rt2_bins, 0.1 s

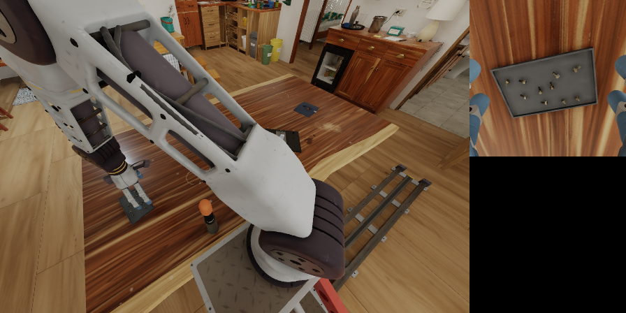R 724 296 840, 1 0 -100, -100 1 -1, 121, tips 18 -68 147, 18 68 147, -18 68 147, -18 -68 147. Base. Head -34 50. Camera 261 147 1408, 53 -36 -77, -56 -83 0

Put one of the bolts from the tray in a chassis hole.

0 126 129 127 128 128 131 46 128 130 128 128 125 128 128 125 128 128 131 128 128 128 128 128 128
